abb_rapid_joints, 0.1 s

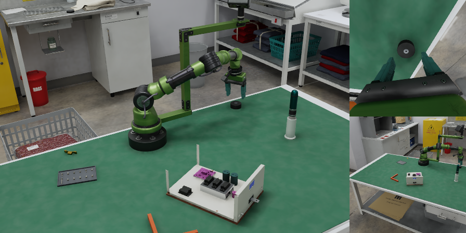R joints -61 62 66 80 -80 78 -12, -80 530 69, -8 12 -99, -87 -49 1, 71. Camera 1417 -569 905, -79 40 -46, 47 88 -4
MoveAbsJ [-61.1,61.6,65.8,79.5,-79.9,78.5,-11.8], vmax, fine, tool0;
g_MoveTo 71.2;

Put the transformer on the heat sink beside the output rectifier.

MoveAbsJ [-61.0,61.8,65.7,79.7,-79.9,78.1,-11.6], vmax, fine, tool0;
